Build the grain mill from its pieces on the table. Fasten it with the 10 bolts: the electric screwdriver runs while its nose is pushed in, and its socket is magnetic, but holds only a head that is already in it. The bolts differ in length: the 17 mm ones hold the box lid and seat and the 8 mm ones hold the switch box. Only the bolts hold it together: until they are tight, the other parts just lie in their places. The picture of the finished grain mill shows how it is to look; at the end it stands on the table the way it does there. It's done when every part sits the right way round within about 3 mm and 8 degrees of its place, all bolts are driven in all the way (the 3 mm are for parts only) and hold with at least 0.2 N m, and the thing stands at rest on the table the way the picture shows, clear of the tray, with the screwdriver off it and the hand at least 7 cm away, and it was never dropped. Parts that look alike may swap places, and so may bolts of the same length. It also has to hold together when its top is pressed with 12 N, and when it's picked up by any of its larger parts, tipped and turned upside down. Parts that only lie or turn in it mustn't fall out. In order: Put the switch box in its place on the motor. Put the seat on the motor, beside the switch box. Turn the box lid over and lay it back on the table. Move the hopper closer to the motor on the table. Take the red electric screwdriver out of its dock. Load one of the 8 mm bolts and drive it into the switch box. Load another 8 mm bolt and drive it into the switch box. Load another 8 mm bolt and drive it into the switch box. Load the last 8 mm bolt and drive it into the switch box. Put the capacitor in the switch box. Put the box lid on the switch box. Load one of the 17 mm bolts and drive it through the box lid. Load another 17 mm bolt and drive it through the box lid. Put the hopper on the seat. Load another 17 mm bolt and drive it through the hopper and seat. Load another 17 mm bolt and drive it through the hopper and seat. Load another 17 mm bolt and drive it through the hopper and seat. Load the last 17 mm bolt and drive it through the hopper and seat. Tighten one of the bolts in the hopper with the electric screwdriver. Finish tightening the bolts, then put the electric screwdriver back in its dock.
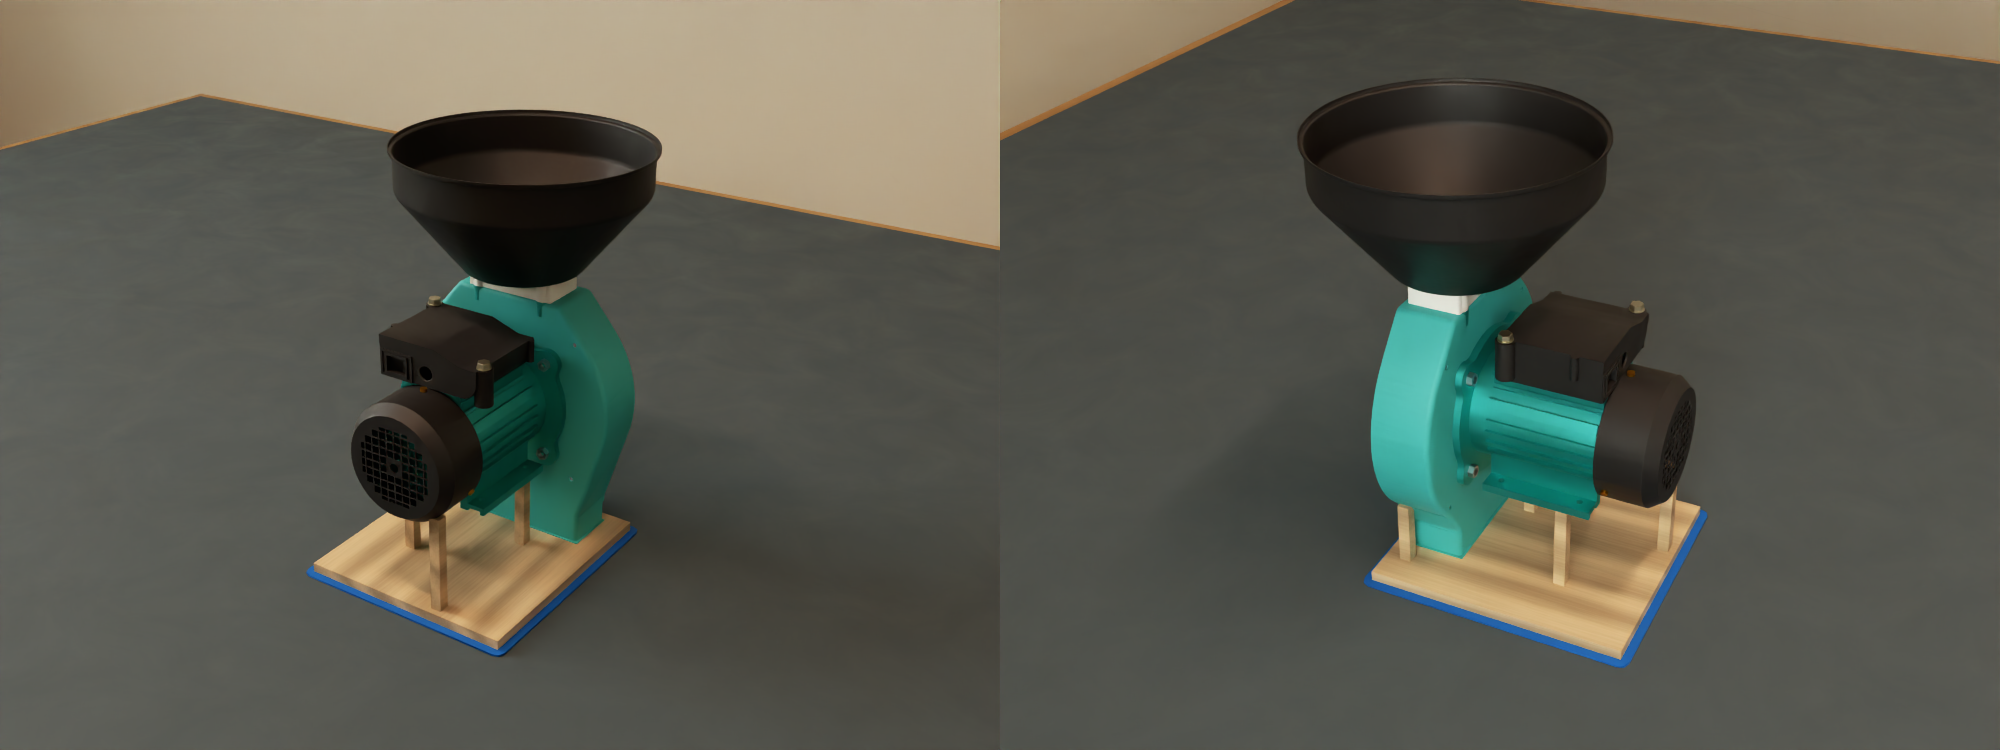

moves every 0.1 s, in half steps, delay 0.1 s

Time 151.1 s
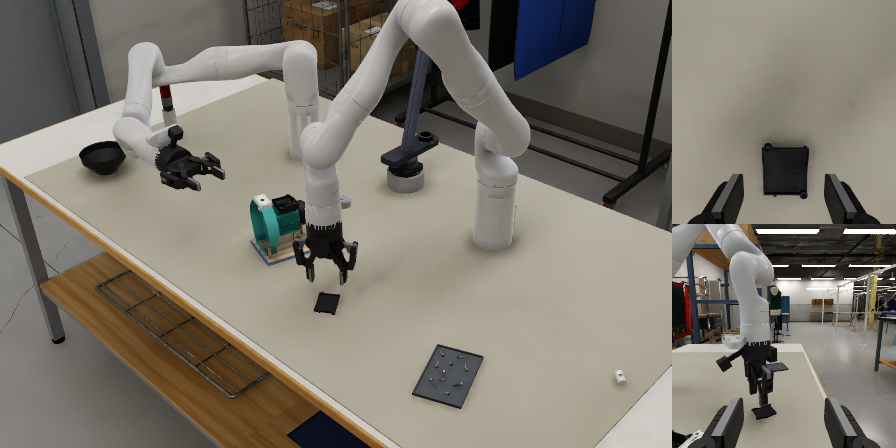C533 R421722635571498429429501429061e363705770 L484762596500600498598500478061e536622603

L501514499
L501524499
L501530501
L501534501501502501500
L501532501
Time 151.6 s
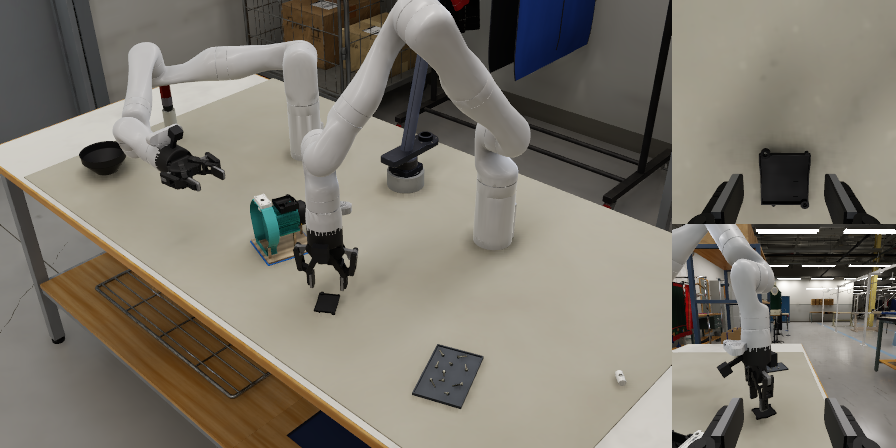C533 R421722635571498429429501429061e363705770 L485767596500600499598499478061e534625601

L503526497
L500518500
L501514499
L500508500
hold
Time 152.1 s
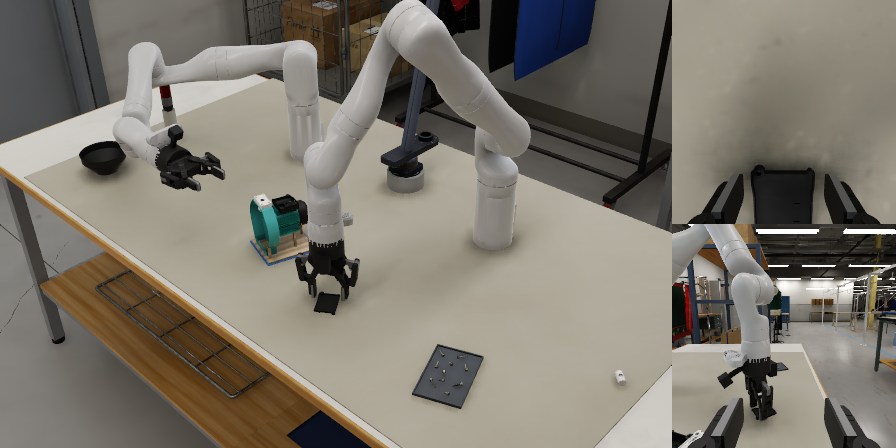C533 R421722635571498429429501429061e363705770 L485773596500600499597500478061e531628599

L500500500500500500475
hold
hold
hold
hold
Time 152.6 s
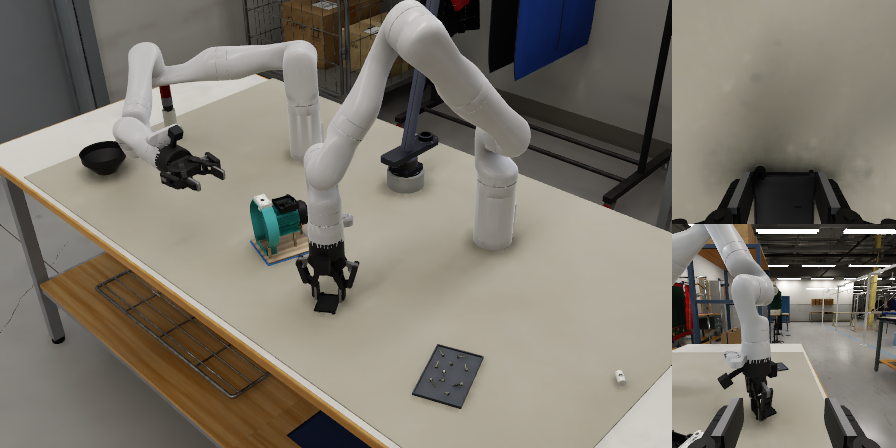C533 R421722635571498429429501429061e363705770 L485774596500600499597500478046e531628599

hold
hold
hold
hold
Le511508477
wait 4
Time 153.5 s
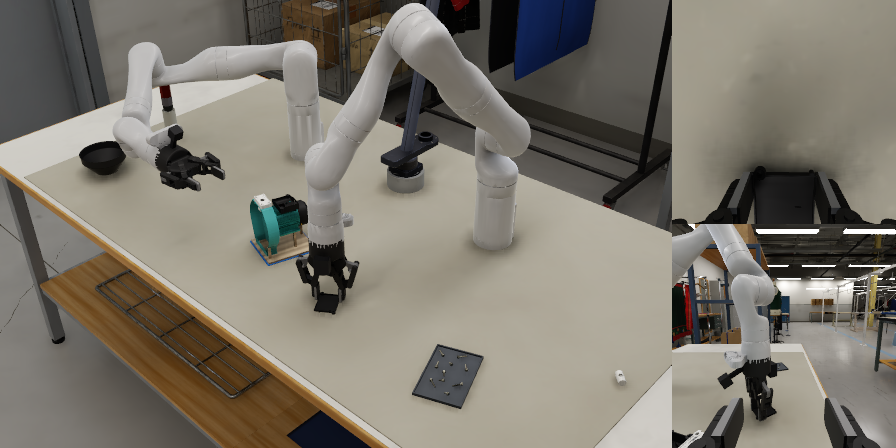C533 R421722635571498429429501429061e363705770 L485774596500600499597500478046e532629596

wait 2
L499494501
L499488501
L496476499501498501500
L493468502504496501500
L485454504513492504500
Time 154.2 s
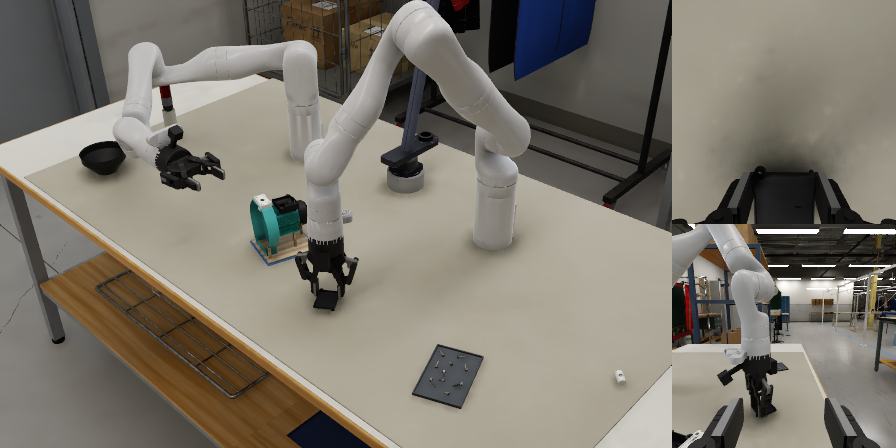C533 R421722635571498429429501429061e363705770 L484770596499600500598501478046e534628596

L478448512523490505500
L466444517535484509500
L455444526545480511500
L447442529554474513500
L440438531560472516500
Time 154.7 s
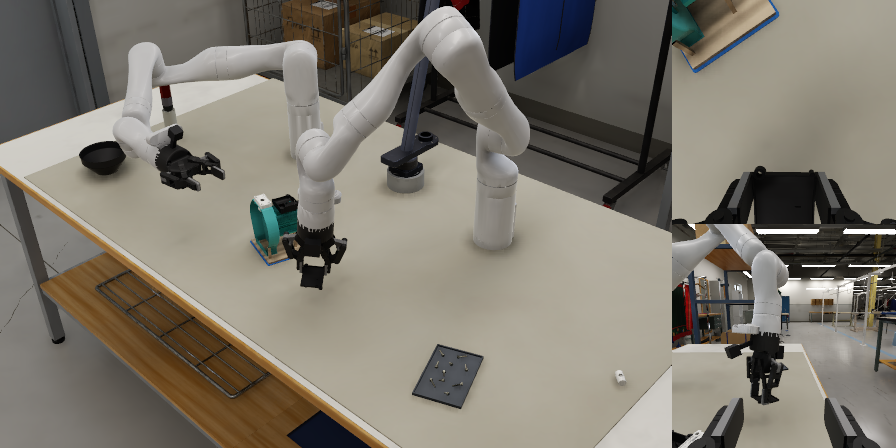C533 R421722635571498429429501429061e363705770 L474754602488595530599513497046e547631583

L437438531561472518500
L435436532561472518500
L437436533561470518500
L437436531561470518500
L438438529562472519500
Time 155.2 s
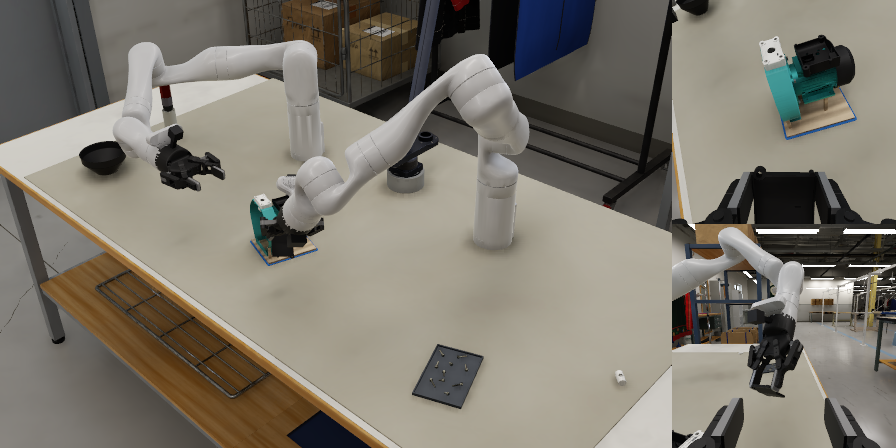C533 R421722635571498429429501429061e363705770 L460739609466570563594520528046e555644567

L438436529562472519500
R503500497 L437436528561470518500
R507502493 L438434526560470516500
R513500487 L447440523554472516500
R515500484 L454448519547476515500
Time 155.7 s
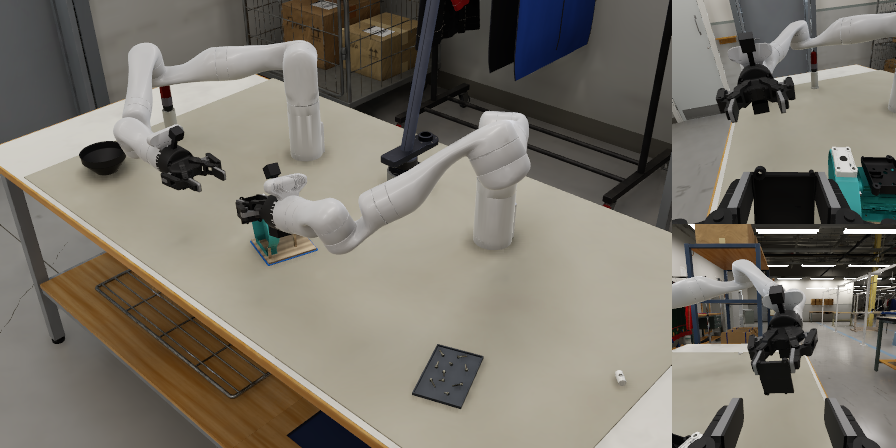C533 R422722634571498429429501429061e363705769 L443721616441525577581510558046e562667552

R517498483 L465460516538480512500
R515500484 L475470512528486508500
R510500490 L486484506516492504500
L494494503507496501500
hold
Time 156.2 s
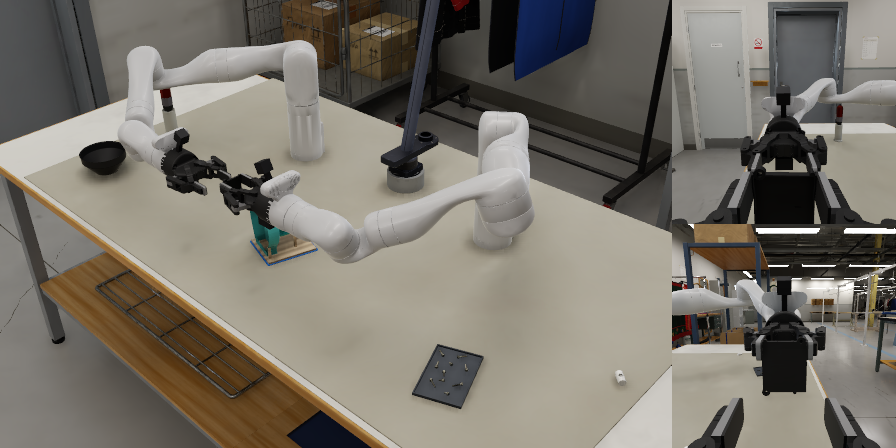C533 R426722631571498429429501429061e363706765 L436713619431502572572500569046e566687546

hold
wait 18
R501500499
R506500494
R513500487499500499500
R520500480
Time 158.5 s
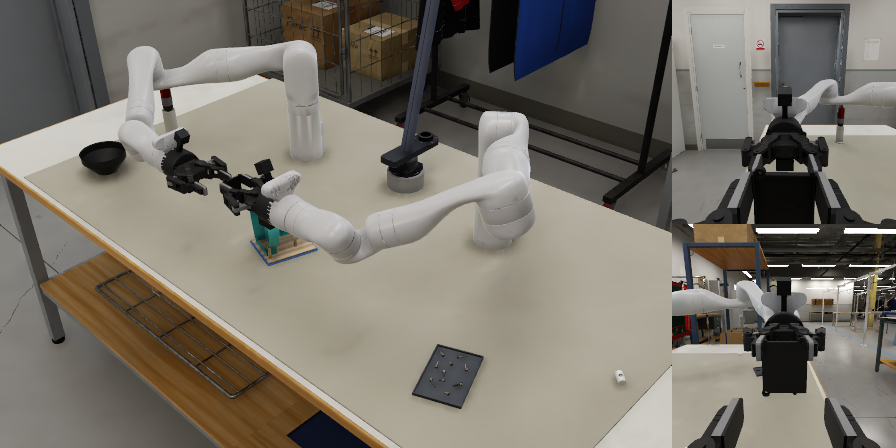C533 R426722630571498429429501429061e363706765 L436713619430501572572500570046e566688546

R525500474497502497500
R528498471
R526502473497502497500
R519500477
R513502484
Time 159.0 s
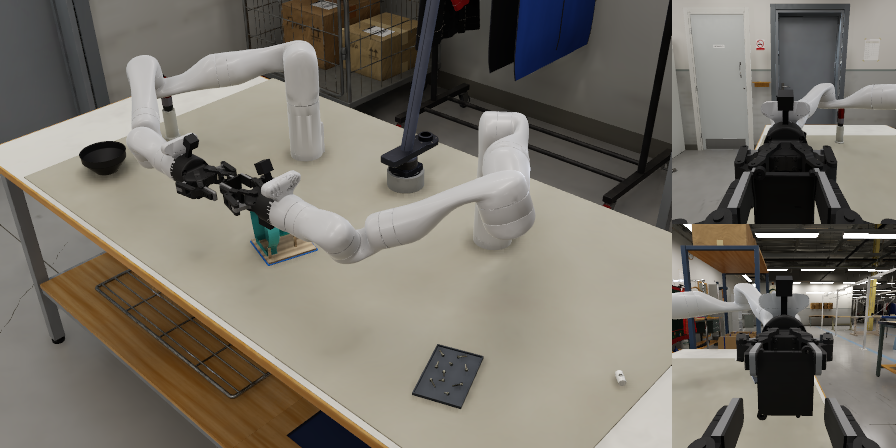C533 R432721624570495429429501430061e364711759 L436713619430501572572500570046e566688546

R511498489
hold
R504500499500500500475
hold
hold
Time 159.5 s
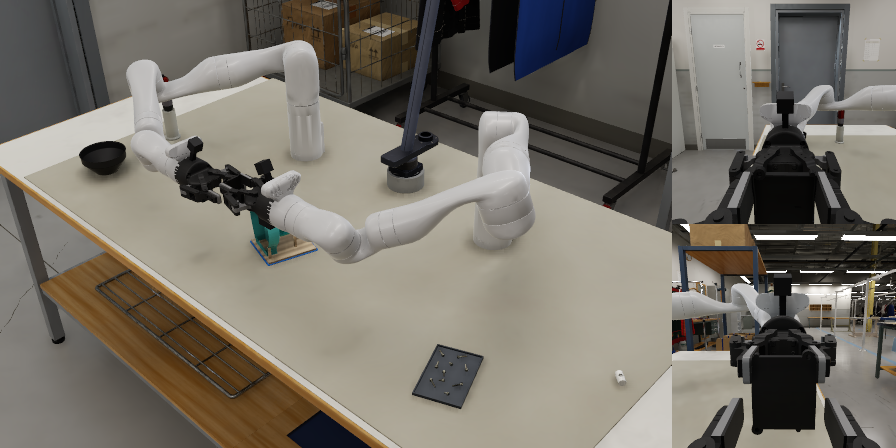C533 R435722621570495428428501430061e364712756 L436713619430501572572500570046e566688546

hold
hold
hold
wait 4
Re503530506
hold
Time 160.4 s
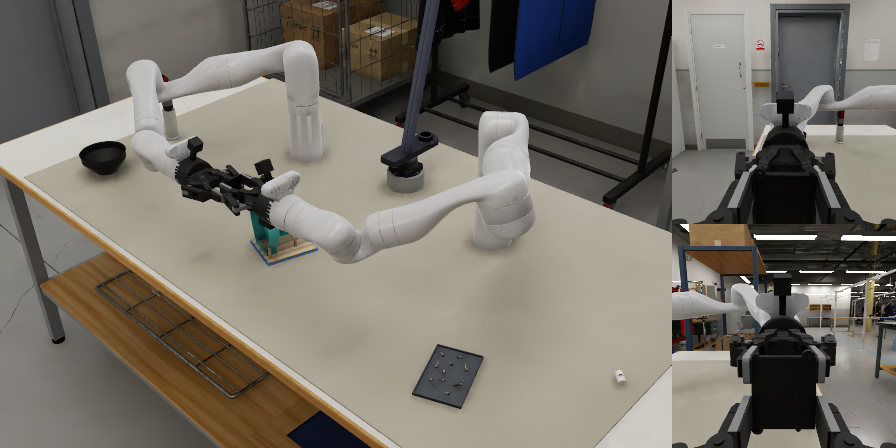C533 R435722621570495428428501430046e364712756 L436713619430501572572500570046e566688546

R500500500
L500500500500500500517
hold
hold
hold
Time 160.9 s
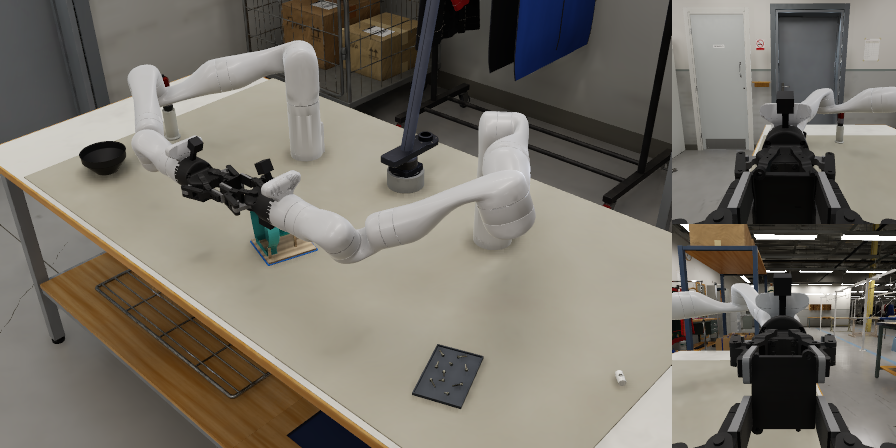C533 R435722621570495428428501430046e364716757 L436713619430501572572500570046e566688546

hold
hold
hold
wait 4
Le501512499
hold
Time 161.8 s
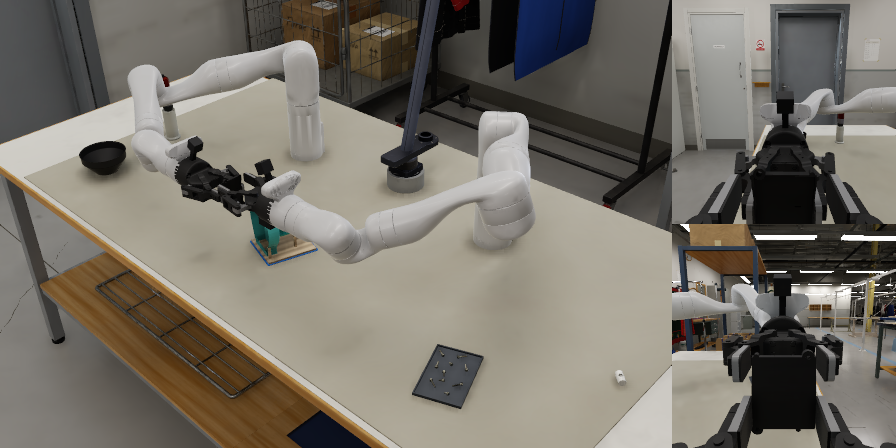C533 R435722621570495428428501430046e364716757 L436713619430501572572500570063e566689546

hold
hold
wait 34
L503500497
L506500494
L513500487
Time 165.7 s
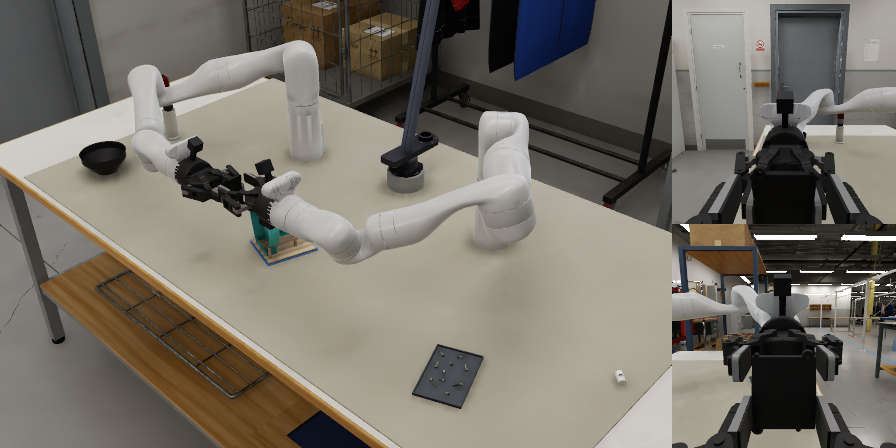C533 R435722621570495428428501430046e364716757 L437713618430501572572500570063e567689546

L520500480
L528500468
L533500466
R506500497501498504500 L539500457500498497500
R513502493503494511500 L543500453500496492500
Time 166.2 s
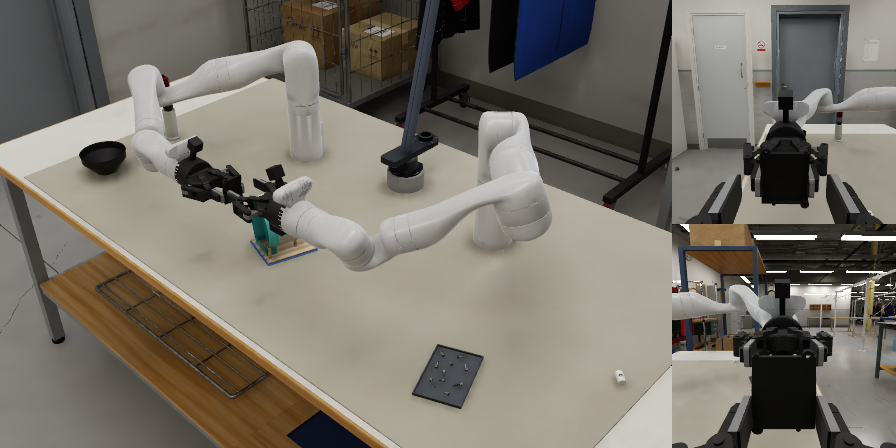C533 R435722621570495428428501430046e364716757 L443713611430501571571500570063e573688545

R524504487506488520500 L550498448500490483500
R531510483509484528500 L554494450500484475500
R541514475510480538500 L559494443500474466500
R548520468513476546500 L564494440498470456500
R555524467516472549500 L567496437498466451500
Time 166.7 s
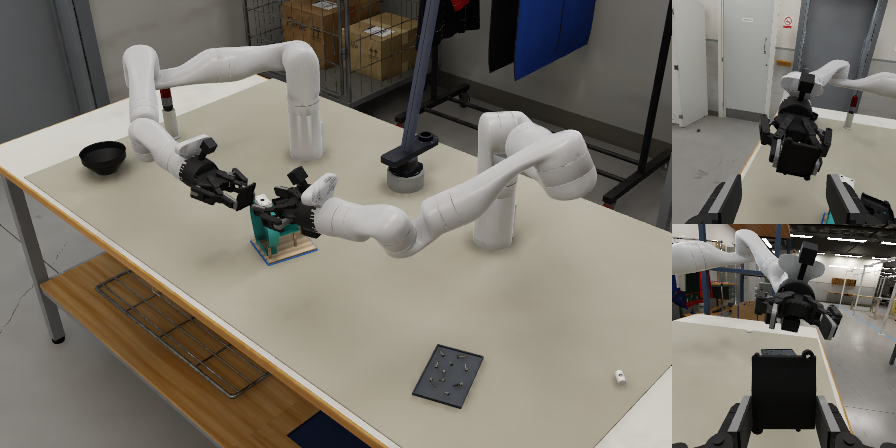C533 R443725616578522441442488419046e367691740 L459713595421521558555483582063e594663552

R553528468515472551500 L566494438499466449500
R552534470515472551500 L566498438499464449500
R549538470515474548500 L563496441499466452500e485350630
R546540472515476545500 L560498444498468453500
R542542474512478542500 L557498447498472456500
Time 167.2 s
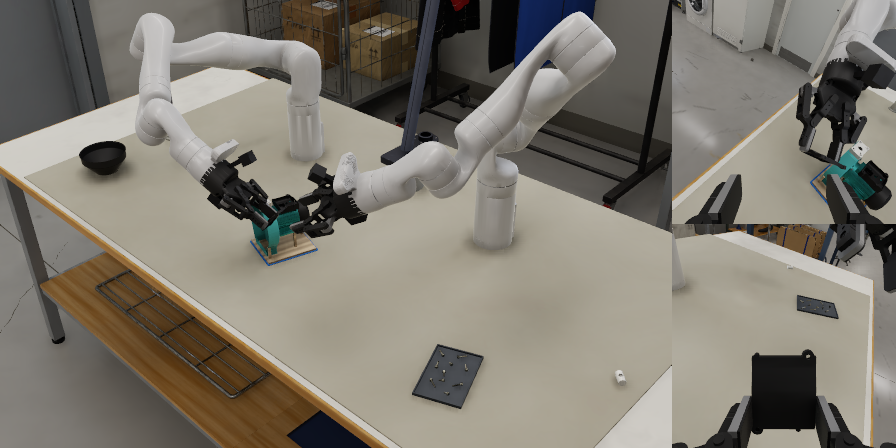C533 R455733609573557463468481407046e383668717 L474712581423553535520467592063e599630576

R542540477510478541500 L554496450498474459500e446418610
R542544477510478541500 L552496450498474459500e434434603
R539550477512480539500 L547494454498474459500e429448593
R538556478512478539500 L549494453498472459500e430462577
R536556477510478541500 L550494451498472459500e434476562
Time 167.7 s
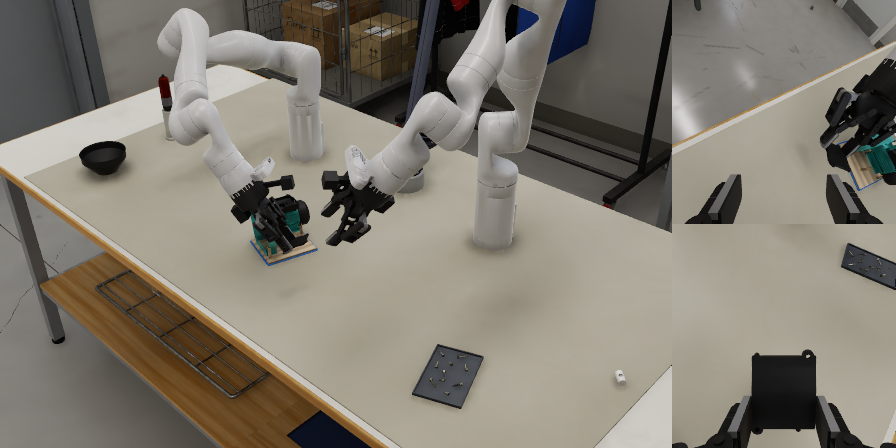C533 R466745603554583483494484402046e407659695 L489712568440578517484467593063e585610603

R539558474512478542500 L552494450498474456500e437486545
R541564475510480541500 L554496450498474456500e437494531
R538566478510480538500 L557498450499472455500e434500519
R531564480509482534500 L559500448498470453500e429508509
R527560484507486527500 L554498450498472453500
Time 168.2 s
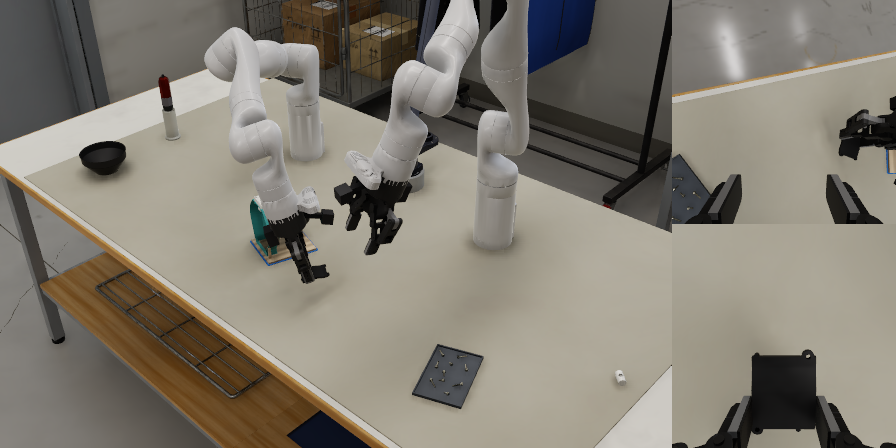C533 R475760596524597499516495401046e436664675 L504710554470595505450479584063e570606614

R521556487506488523500 L550498454498474456500
R513546493503492514500 L543498461499478463500
R506532497 L531500471500484472500
R499516499 L517502483500492483500
L504504493500498492500
